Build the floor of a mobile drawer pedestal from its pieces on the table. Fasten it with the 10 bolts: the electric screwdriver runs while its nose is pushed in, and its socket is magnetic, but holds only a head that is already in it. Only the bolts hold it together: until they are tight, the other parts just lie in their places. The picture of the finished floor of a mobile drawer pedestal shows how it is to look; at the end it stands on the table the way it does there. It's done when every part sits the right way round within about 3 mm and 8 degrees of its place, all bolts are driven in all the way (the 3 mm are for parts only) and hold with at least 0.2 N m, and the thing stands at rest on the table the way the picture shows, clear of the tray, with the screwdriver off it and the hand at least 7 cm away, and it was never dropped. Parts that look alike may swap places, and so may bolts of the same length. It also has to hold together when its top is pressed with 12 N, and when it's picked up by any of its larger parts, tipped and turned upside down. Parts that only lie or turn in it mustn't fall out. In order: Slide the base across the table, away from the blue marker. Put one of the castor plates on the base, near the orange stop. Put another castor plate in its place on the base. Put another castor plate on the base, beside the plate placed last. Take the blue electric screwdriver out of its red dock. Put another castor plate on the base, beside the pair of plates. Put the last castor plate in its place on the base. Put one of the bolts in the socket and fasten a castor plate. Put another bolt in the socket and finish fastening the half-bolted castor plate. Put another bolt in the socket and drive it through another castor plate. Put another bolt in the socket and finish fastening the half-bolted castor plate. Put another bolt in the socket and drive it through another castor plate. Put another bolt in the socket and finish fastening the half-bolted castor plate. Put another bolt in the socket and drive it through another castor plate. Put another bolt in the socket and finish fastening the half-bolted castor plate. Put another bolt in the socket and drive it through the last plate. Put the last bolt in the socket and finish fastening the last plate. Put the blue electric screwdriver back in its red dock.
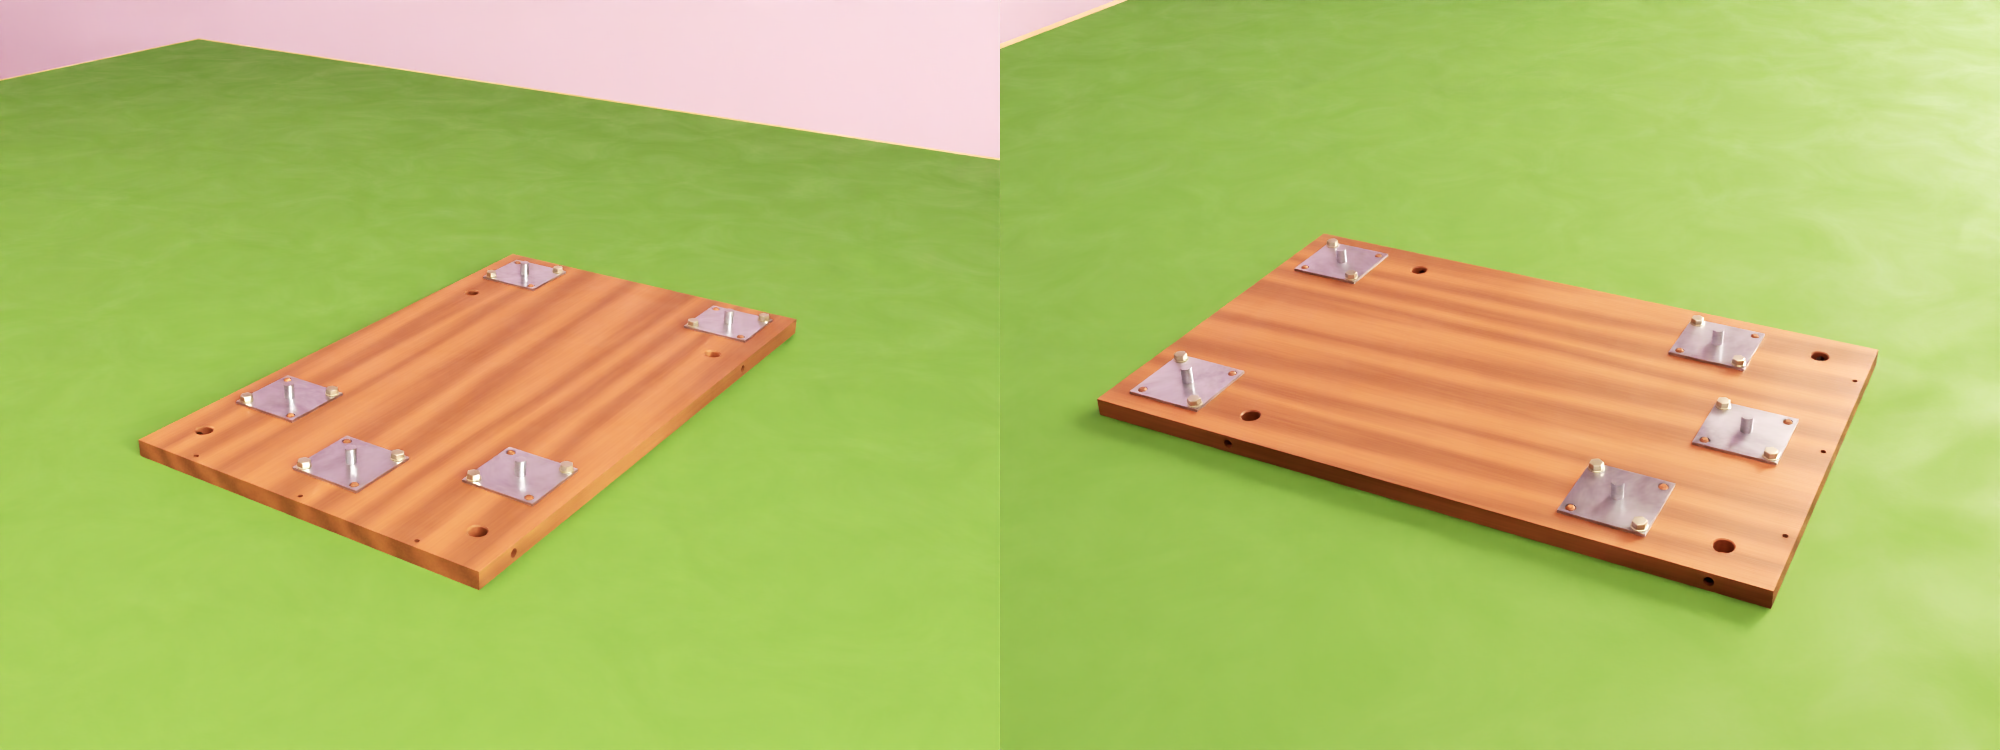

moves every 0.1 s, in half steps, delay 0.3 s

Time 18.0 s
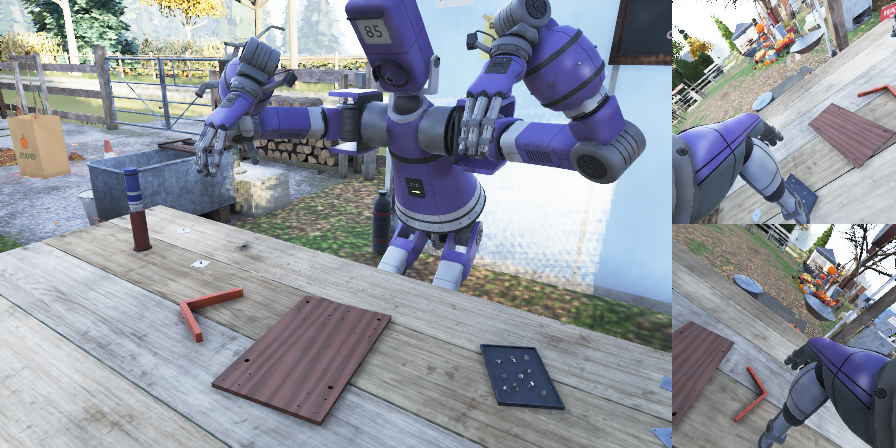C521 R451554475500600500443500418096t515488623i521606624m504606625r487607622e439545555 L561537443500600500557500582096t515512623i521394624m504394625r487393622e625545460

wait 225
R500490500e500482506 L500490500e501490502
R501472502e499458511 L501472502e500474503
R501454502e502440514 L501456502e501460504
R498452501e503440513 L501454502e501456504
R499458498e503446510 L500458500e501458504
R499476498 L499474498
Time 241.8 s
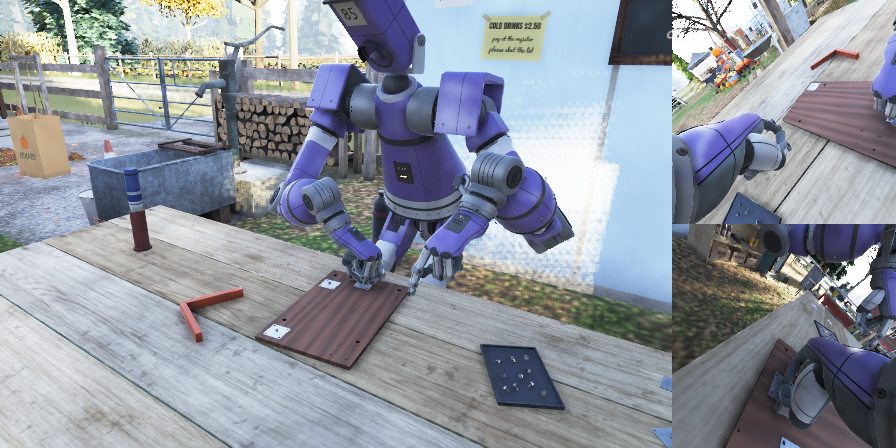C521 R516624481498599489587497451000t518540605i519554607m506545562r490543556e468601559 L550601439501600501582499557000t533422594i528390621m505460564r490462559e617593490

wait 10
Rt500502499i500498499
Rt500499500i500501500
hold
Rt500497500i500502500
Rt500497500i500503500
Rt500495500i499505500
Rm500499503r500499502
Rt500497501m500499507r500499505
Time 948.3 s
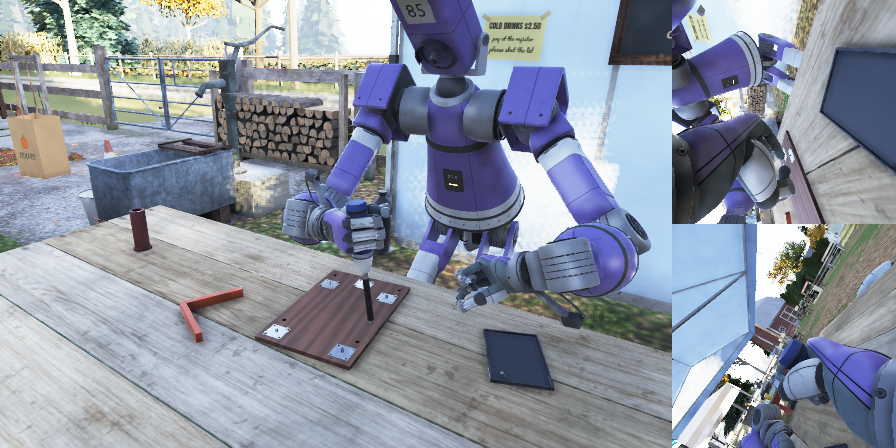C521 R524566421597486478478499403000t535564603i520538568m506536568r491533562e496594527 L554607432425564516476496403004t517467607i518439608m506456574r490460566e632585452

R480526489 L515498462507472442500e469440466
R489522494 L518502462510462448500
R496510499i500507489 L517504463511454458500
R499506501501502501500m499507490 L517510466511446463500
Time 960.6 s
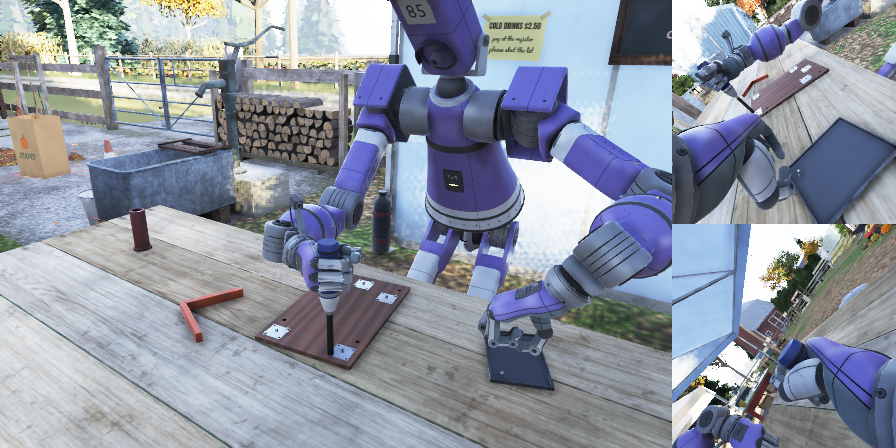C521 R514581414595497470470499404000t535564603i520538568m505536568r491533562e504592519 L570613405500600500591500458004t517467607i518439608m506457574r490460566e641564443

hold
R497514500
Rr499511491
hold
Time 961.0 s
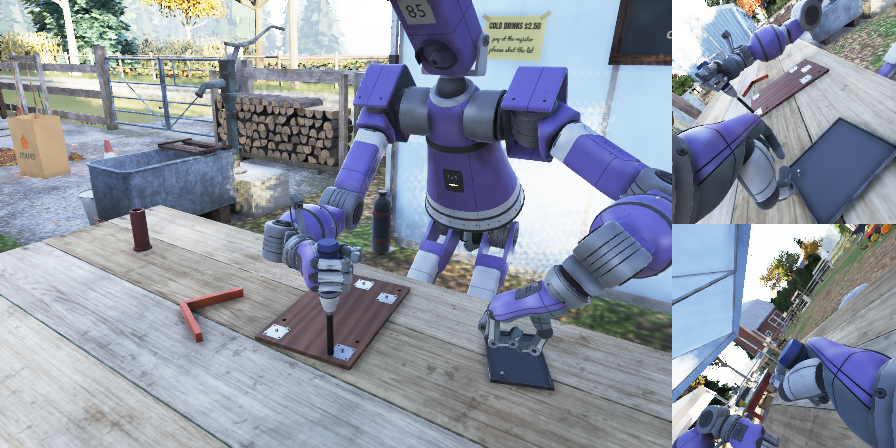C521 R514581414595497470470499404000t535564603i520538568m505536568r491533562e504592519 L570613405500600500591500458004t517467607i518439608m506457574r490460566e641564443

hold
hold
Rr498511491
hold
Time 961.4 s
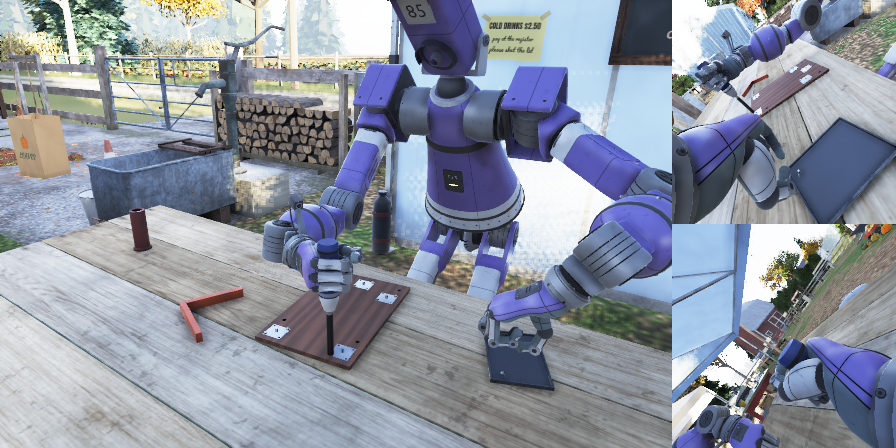C521 R514581414595497470470499404000t535564603i520538568m505536568r491533562e504592519 L570613405500600500591500458004t517467607i518439608m506457574r490460566e641564443

hold
hold
hold
hold
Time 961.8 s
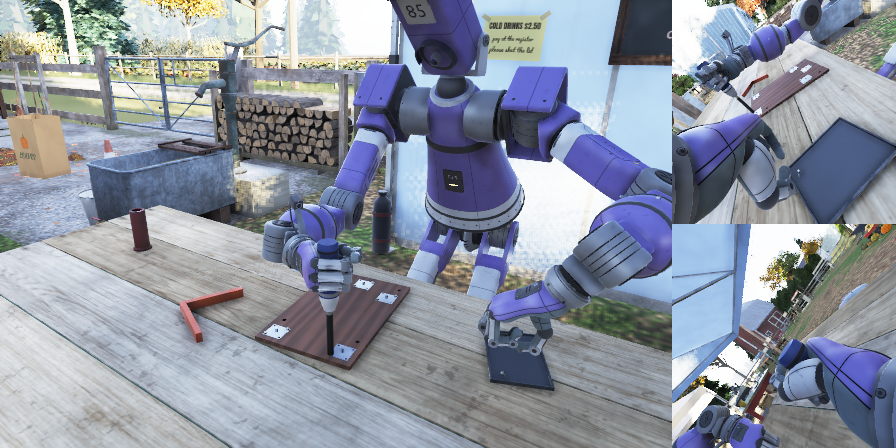C521 R514581414595497470470499404000t535564603i520538568m505536568r491533562e504592519 L570613405500600500591500458004t517467607i518439608m506457574r490460566e641564443

hold
hold
hold
hold
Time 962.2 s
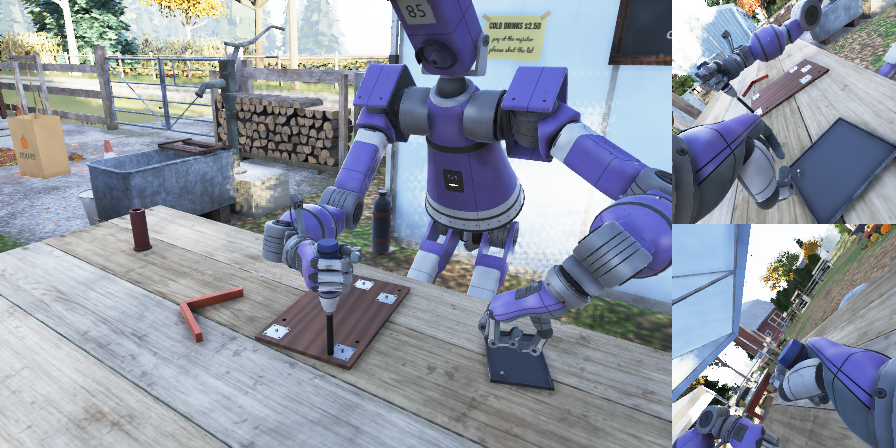C521 R514581414595497470470499404000t535564603i520538568m505536568r491533562e504592519 L570613405500600500591500458004t517467607i518439608m506457574r490460566e641564443

hold
hold
hold
Ri500507489
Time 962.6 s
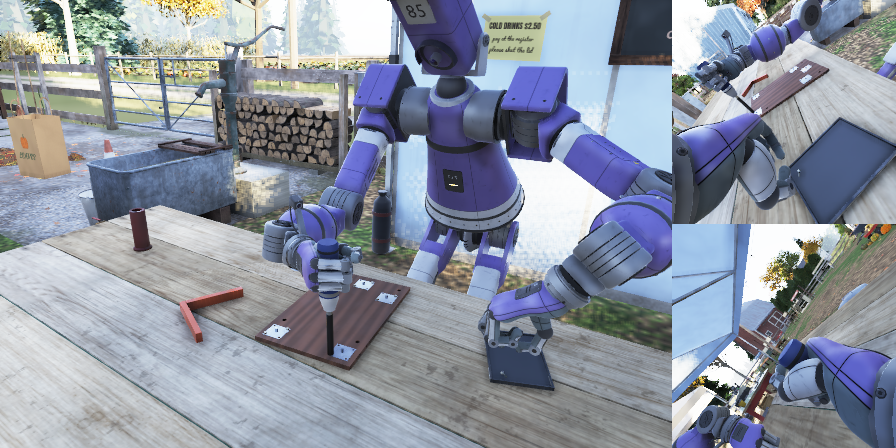C521 R514581414595497470470499404000t535564603i520538568m505536568r491533562e504592519 L570613405500600500591500458004t517467607i518439608m506457574r490460566e641564443

hold
hold
Rt499502499
hold
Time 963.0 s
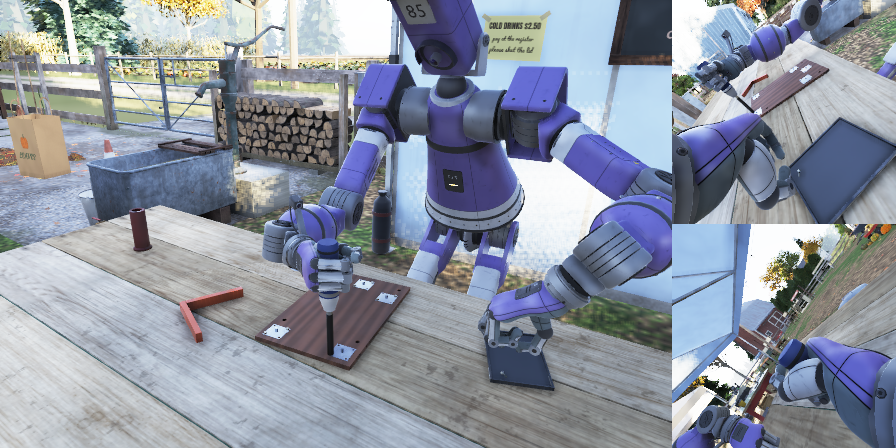C521 R514581414595497470470499404000t535564603i520538568m505536568r491533562e504592519 L570613405500600500591500458004t517467607i518439608m506457574r490460566e641564443

Rt499503498
hold
Rt498503498
Rr499511492
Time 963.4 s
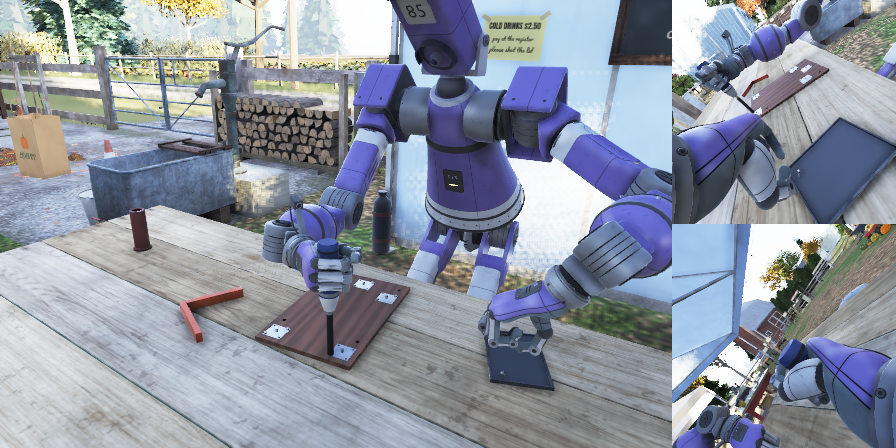C521 R514581414595497470470499404000t535564603i520538568m505536568r491533562e504592519 L570613405500600500591500458004t517467607i518439608m506457574r490460566e641564443

Rt498503498
hold
R501514499501500501500i501507488
R510514496501500507500t499504498
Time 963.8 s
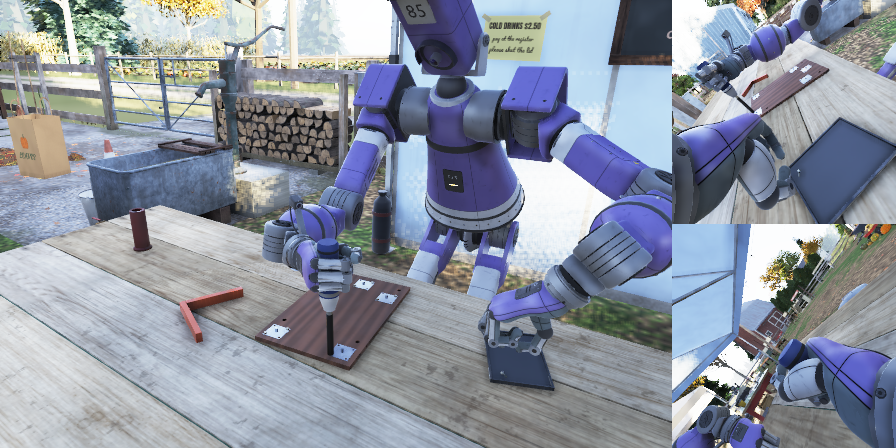C521 R514581414595497470470499404000t535564602i520538568m505536568r491533562e504592519 L570613405500600500591500458004t517467607i518439608m506457574r490460566e641564443

R523516494504500516500
R538522490509498525500t500502499
R548530486510498533500t500501499
R551534483511500537500e493494499
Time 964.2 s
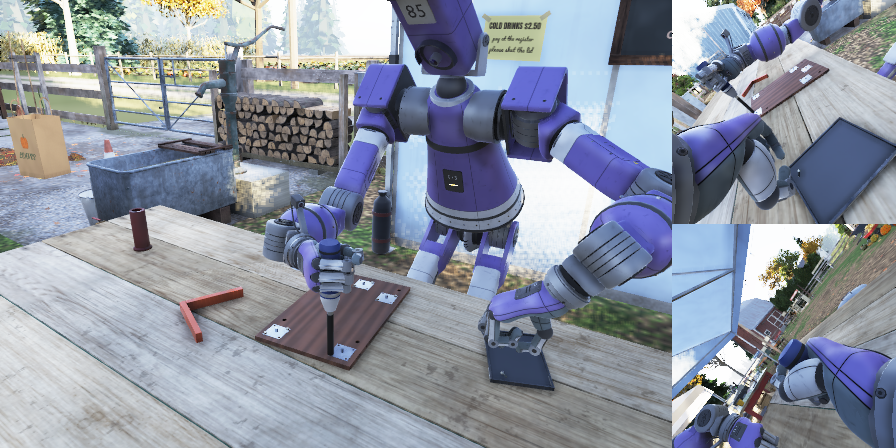C521 R515581413595500470470499405000t534564602i520538568m505537568r491533562e504592519 L570613405500600500591500458004t517467607i518439608m506457574r490460566e641564443

R545534486510500535500e484492501
R538530490507500527500r499511491
R528520491504500518500
R518506493503500508500
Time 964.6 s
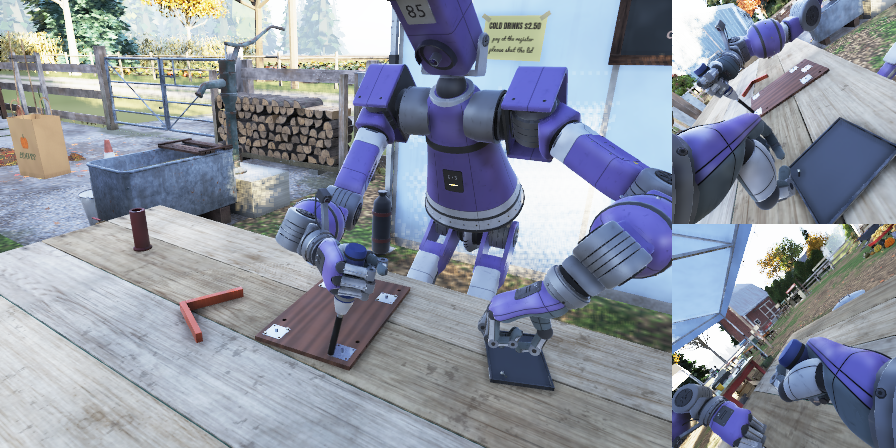C521 R524586411593523472471499404000t535564603i520538568m505536568r491533562e503591519 L570613405501600500591500458004t517467607i518439608m506457574r490460566e641564443

R511494497
R507480499499500496500
R506474500497500494500
R501482501
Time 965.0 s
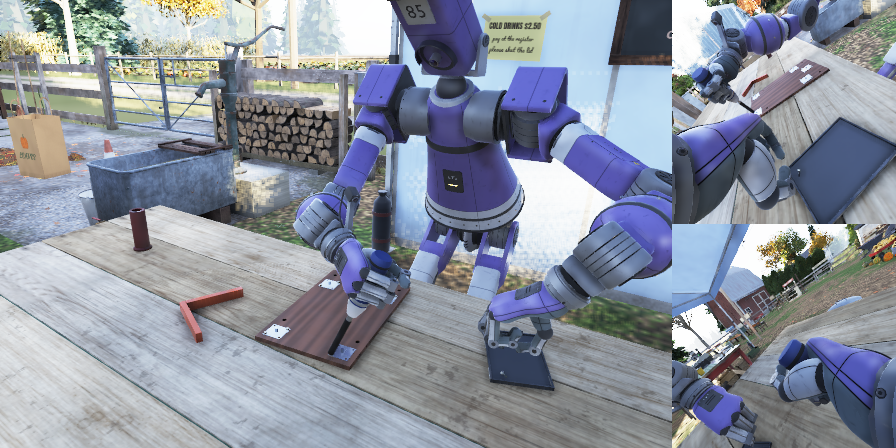C521 R530589409589537473471499404000t535564602i520538568m505536568r491533562e502590518 L570613405501600501591500458004t517467607i518439608m506457574r490460566e641564443

hold
Rt499503499i502507489
hold
R500498500
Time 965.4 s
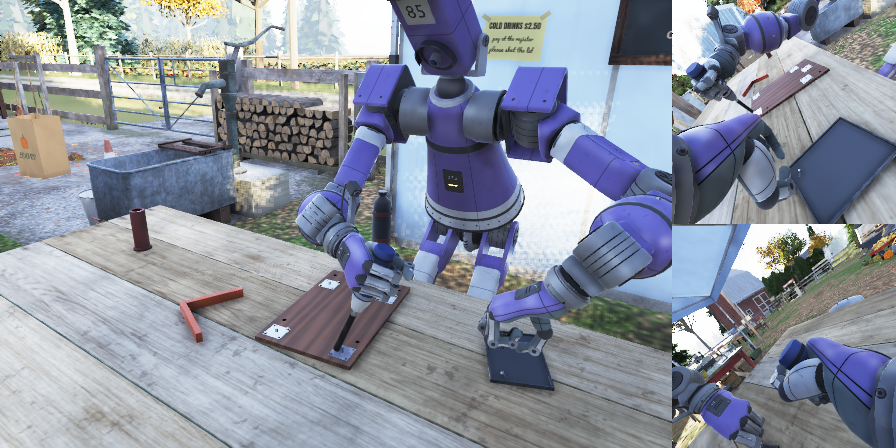C521 R531586409590535472471499404000t535564602i520537568m505536568r491533562e502590517 L570613405501600501591500458004t517467607i518439608m506457574r490460566e641564443

Rt499502499
Rm501508490
Ri501507489
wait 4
Rm500507490
hold
Rr500511492
hold
Lt500500499i500501502
Ri500507489m499507490 Lt500496495i499504508
Lt501492487i499508515
Lt503490479i499512514
Rr499511492
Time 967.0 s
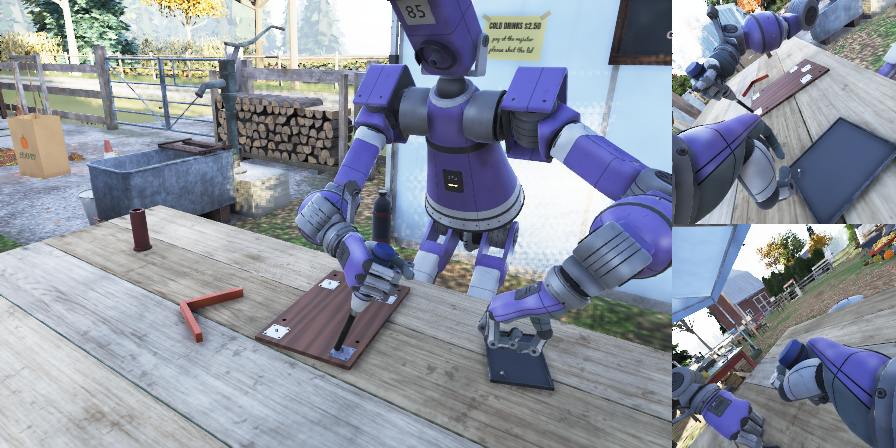C521 R531586409590534472471499404000t535564603i520538568m506536568r491533562e502590517 L570613405501600501591500458004t517467606i518439608m506457574r490460566e641564443

Lt502496489i500507501
Rt500502498 Lt501499493i501504499
Rt499503498r499511491
Ri501507489
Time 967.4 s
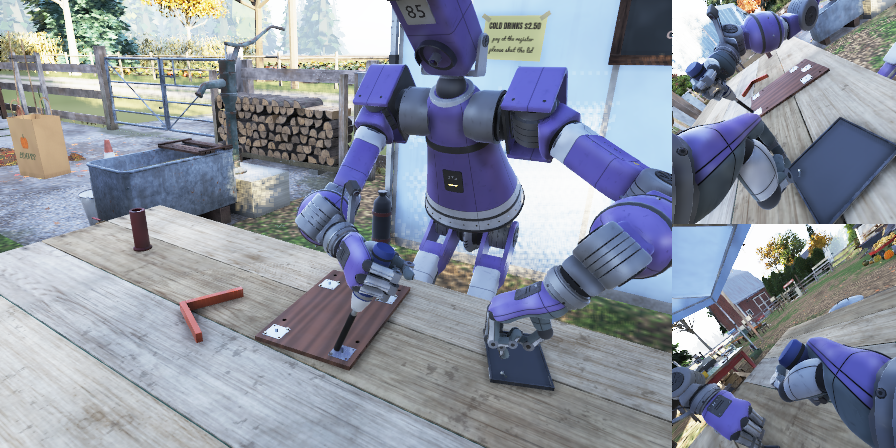C521 R531586409590534472471499404000t535564603i520538568m505536568r491533562e502590517 L570613405501600501591500458000t520457588i516448626m506457574r490460566e641564443

Rt499503498
Rm500507490
hold
Rt499504497
L499502499
Rm501507490 L494508497
Rt500502499 L490516496
Rt500501500i502507489 L487526493
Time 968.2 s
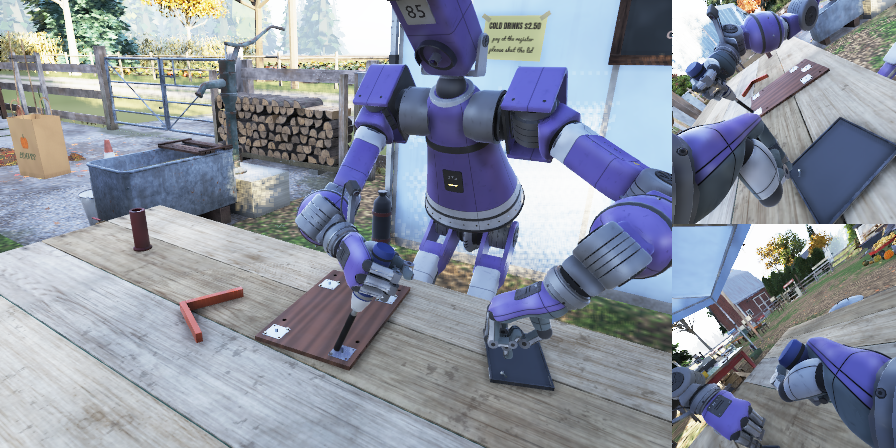C521 R531586409590534472471499404000t535564602i520538568m505536568r491533562e502590517 L570613405501600501591500458000t521456581i517452625m506457574r490460566e641564443

L487532493
L493528496
Rr498511491 L499522501
L503514506
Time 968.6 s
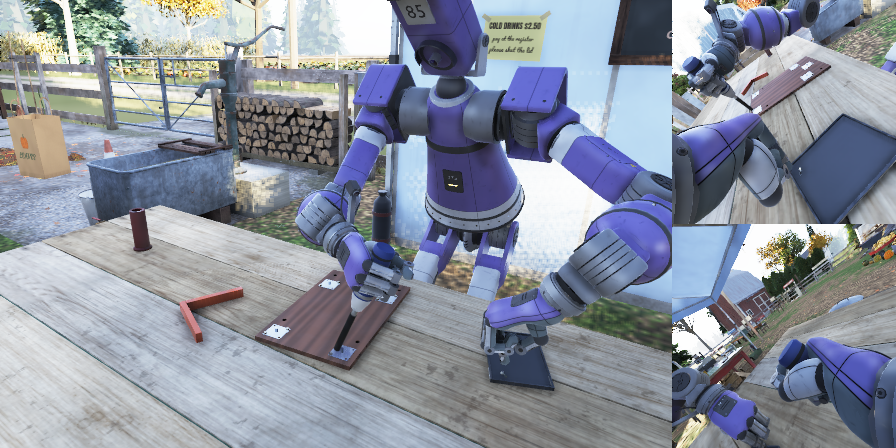C521 R531586409590534472471499404000t535565602i520538568m506536568r491533562e502590517 L568616404501600501591500458000t521456581i517452625m506457574r490460566e638565443

L507508507
Ri501507489m500508490 L508502508
L507500510
Rr499511491 L507500510
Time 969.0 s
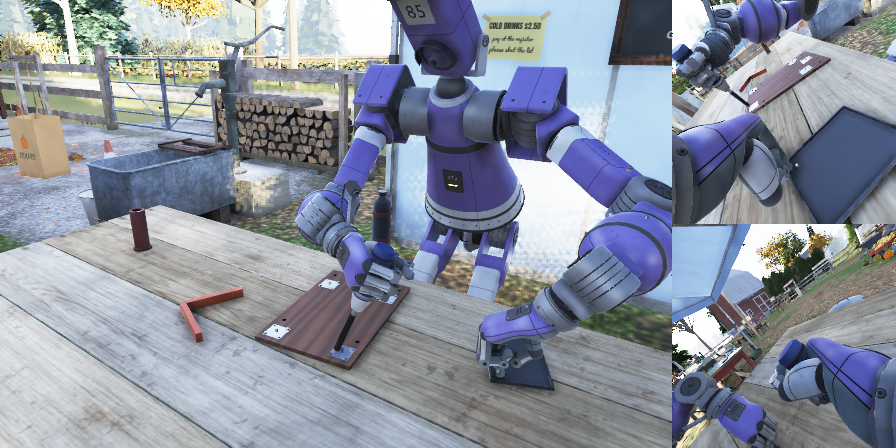C521 R531586409590534472471499404000t535564603i520537568m506536568r490533562e502590517 L567622404501600501591500458000t521456581i517452625m506457574r490460566e637567443

L507500510
Rm499507490 L508500508
L507496510
Ri500507489 L506490508
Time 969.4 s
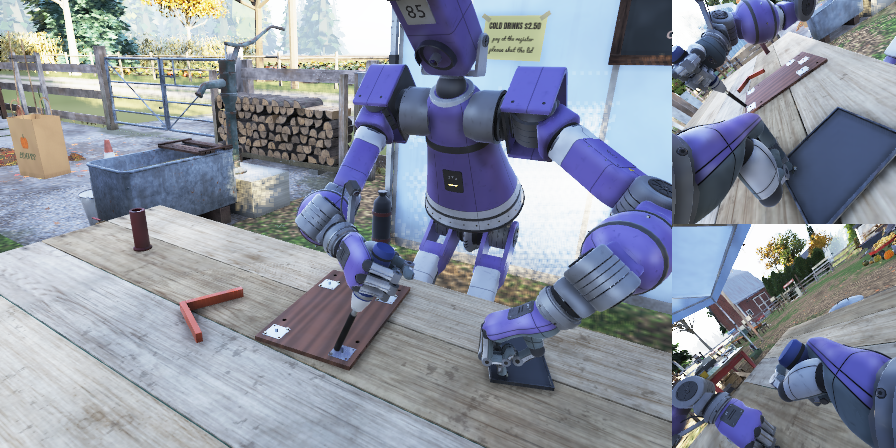C521 R531586409590534472471499404000t535564603i520537568m506536568r490533562e502590517 L569622405501600500591500458000t521456581i517452625m506457574r490460566e639567444

L504478501
L506466492
Rr500511492 L506462486
L504472487
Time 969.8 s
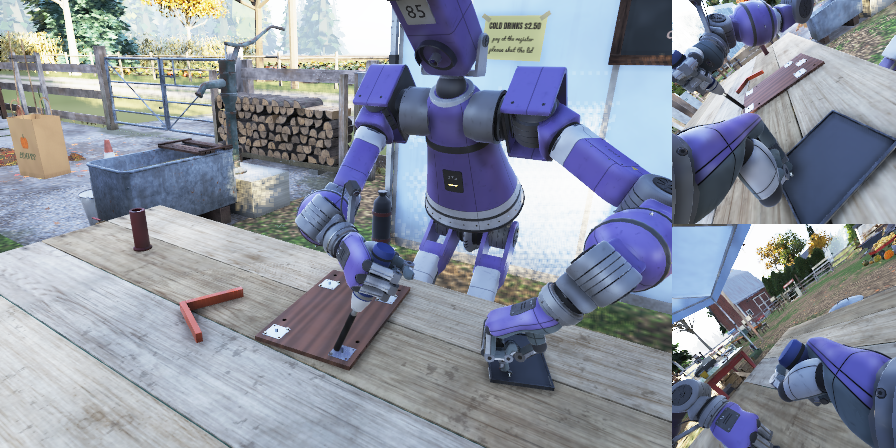C521 R531586409590534472471499404000t535564603i520537568m505536568r490533562e502590517 L570621407501600500591500458000t521456581i517452625m506457574r490460566e642567445

Rm500508490 L500482492
Rt499503498
Ri501507489r499511491 L500498500
Rm501507490
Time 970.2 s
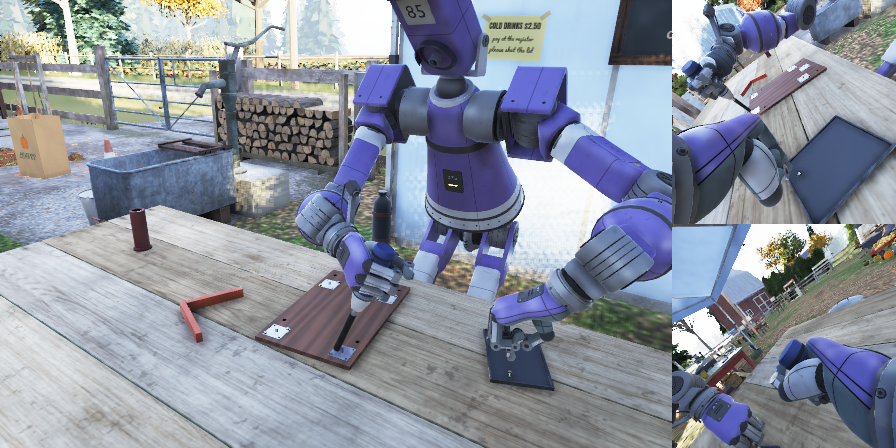C521 R531586409590534472471499404000t535564603i520538568m505536568r491533562e502590517 L571614405500600500591500458000t521456581i517452625m506457574r490460566e642564444

hold
Rt498503498
Rt498504498
Lt500500507i499492502
Rt500502499 Lt498508529i497473504
Rt500501499i502507489 Lt495532543i497454502
Lt495551535i499454499
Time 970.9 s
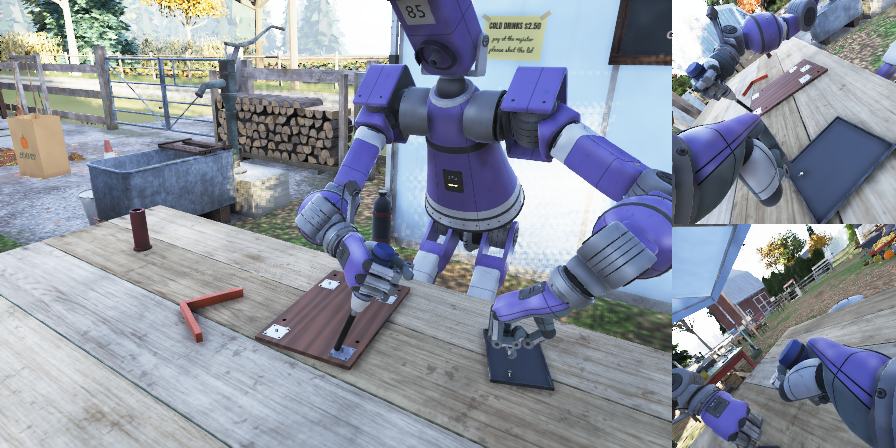C521 R531586409590534472471499404000t534564602i520538568m506536568r491533562e502590517 L571613405501600501591500458000t521456581i517452625m506457574r490460566e642564444

Lt496547516i500464495
Rm500507490 Lt499530500
hold
Lt500505499
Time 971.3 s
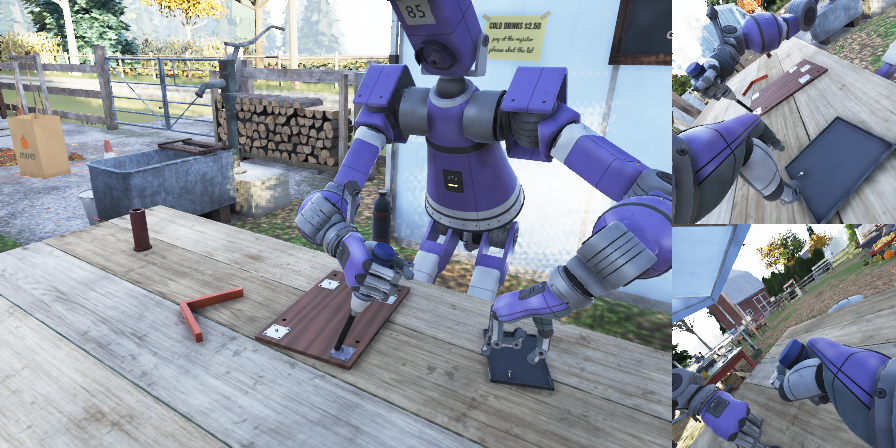C521 R531586409590534472471499404000t535564603i520537568m506536568r491533562e502590517 L571613405501600501591500458046t516492626i515407627m506457574r490460566e642564444

Ri501507489
Rm499507490 Lt500498500i500501500
Lt500489501i500506501
Lt500486501i500511501
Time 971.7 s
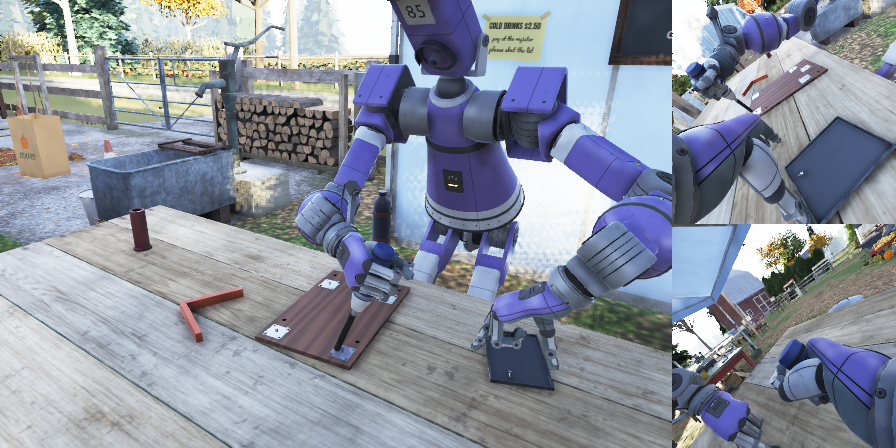C521 R531586409590534472471499404000t535564602i520537568m506536568r491533562e502590517 L571613405501600501591500458070t516511623i515396624m506457574r490460566e642564444

Lt500487501i500509500
Li500506499
Ri500507489 Lt500498497i500507491
Lt500495493i500510485
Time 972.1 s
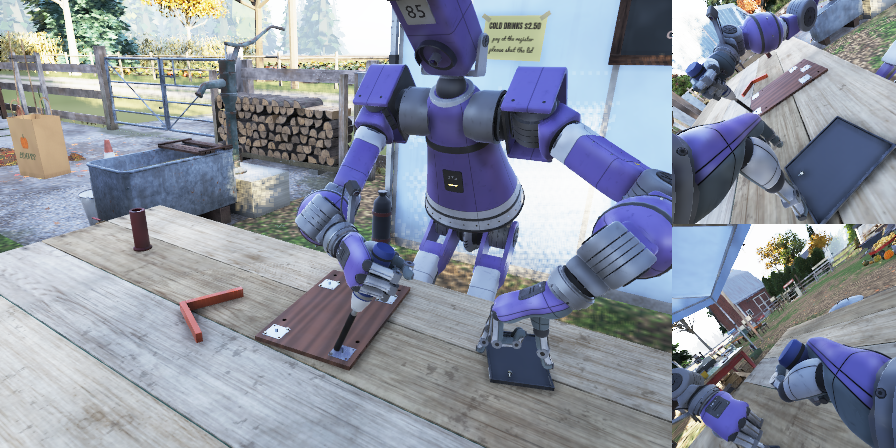C521 R531586409590534472471499404000t535564602i520537568m505536568r491533562e502590517 L571613405501600501591500458054t515500626i515406627m506457574r490460566e642564444

Lt501489486i501511483
Rm500507490 Lt500489484i501510489
Lt500490488i501510496
Rt499502499 Lt500489494i501510499
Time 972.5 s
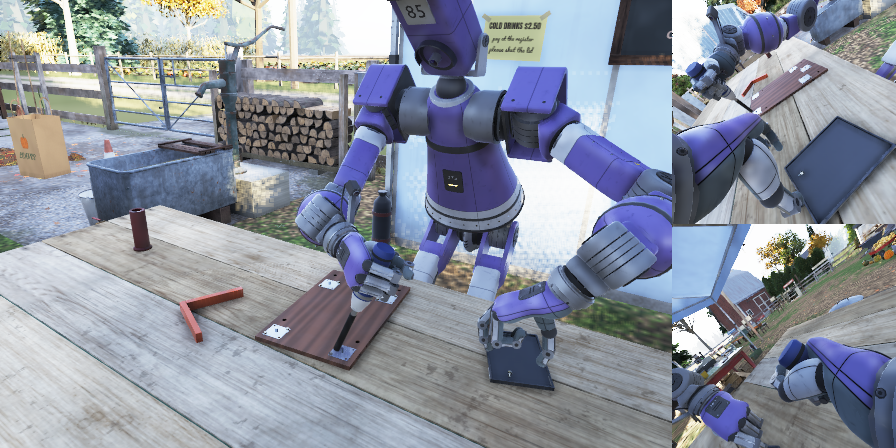C521 R531586409590534472471499404000t535564602i520538568m505536568r491533562e502590517 L571613405501600501591500458043t516495623i515417619m506457574r490460566e642564444

Rt499503499 Lt501490498i501512500
Rm501507490 Lt502489499i501505499
Rt499503498i501507489 Lt501493500i501505500
Lt501495500i501504500
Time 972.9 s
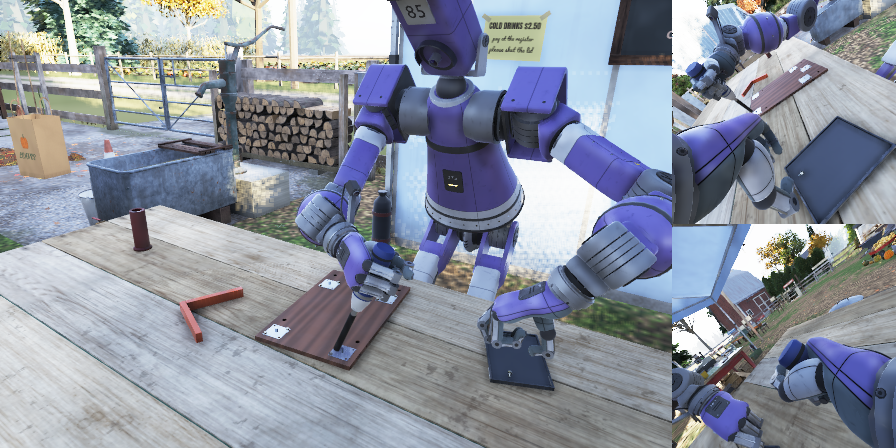C521 R531586409590534472471499404000t535564602i520538568m505536568r491533562e502590517 L571613405501600501591500458023t516481607i517429608m506457574r490460566e642564444

Rt499504498 Lt500498500i500501500
Lt500500498i501506497m500500499r500500499
Rt500502499 Lt501492495i502513494m500500497r500500497
Rt500501499i502507488 Lt501485492i503518490
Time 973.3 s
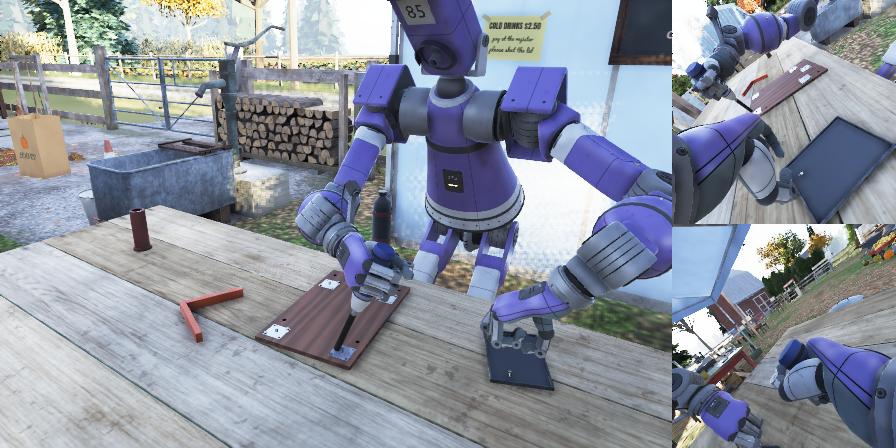C521 R531586409590534472471499404000t535564602i520538568m506536568r491533562e502590517 L571613405501600501591500458008t518470607i518438608m506457574r490460566e642564444

Li502512494m500500497r500500497
Lt499504504i498490505m500500502r500500502
Rm500507490 Lm500500503r500500503
Li497490505
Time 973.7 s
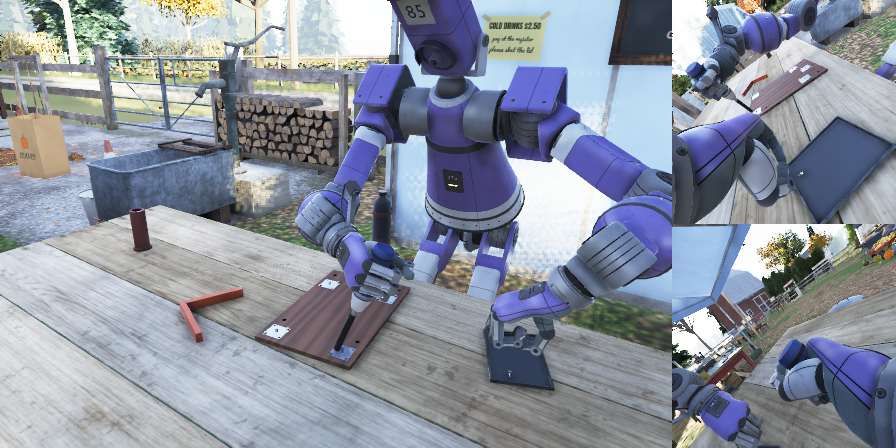C521 R531586409590534472471499404000t535564603i520537568m506536568r491533562e502590517 L571613405501600501591500458000t518462602i520450602m506457571r490460563e642564444

Ri501507489
Rr498511491
hold
Rm499507490
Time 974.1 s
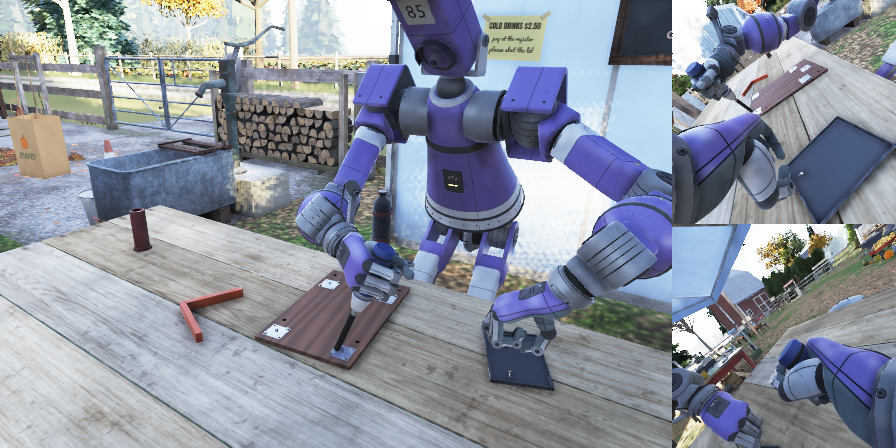C521 R531586409590534472471499404000t535564603i520537568m506536568r491533562e502590517 L571613405501600501591500458003t517466606i519440607m506457574r490460566e642564444

hold
hold
Rr499511491
Ri501507489
hold
hold
Rr500511492
Rm500508490
hold
Ri500507489
Rm501507490
hold
Rt499502499
Rr499511491
Rt499503498i501507489
hold
Rt499503498
hold
Rt498503498m500507490
Rt498504498
hold
Rt500502499
Rt500501499
hold
hold
hold
Rt499502499m499507490
hold
Rt499503499i502507489
hold
hold
Rt499502499
Rm500507490
Ri501507489
hold
hold
hold
Rm501507490
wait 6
Rm500507490
Rr498511491
hold
hold
hold
Ri500507489r499511491
Rm499507490
hold
hold
Rt500502498
Ri501507489r500511491
Rt499503498m500507490
